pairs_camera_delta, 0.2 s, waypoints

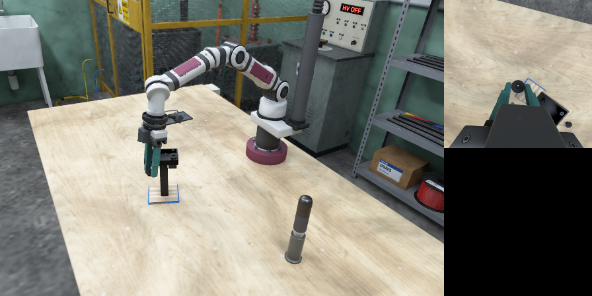R -208 64 989, -16 90 41, -64 -41 66, 29. Camera 728, 6 -86 -50

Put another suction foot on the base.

position x=-5 y=-40 z=+1 rotation rx=-0.2 ry=+1.8 rz=+1.8 grip=-3
